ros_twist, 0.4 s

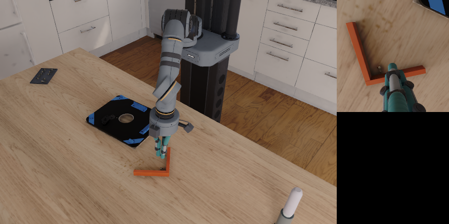R 585 319 815, 5 -6 -100, -32 -95 4, 6. Base. Camera 1125 856 1651, -56 -52 -64, -68 74 0

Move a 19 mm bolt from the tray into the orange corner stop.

twist: {linear: {x: 0.004, y: 0.001, z: -0.073}, angular: {x: 0.01, y: -0.01, z: 0.00}}
gripper: {position: 0.004}
cmd_vel: {linear: {x: 0.000, y: 0.000}, angular: {z: 0.000}}
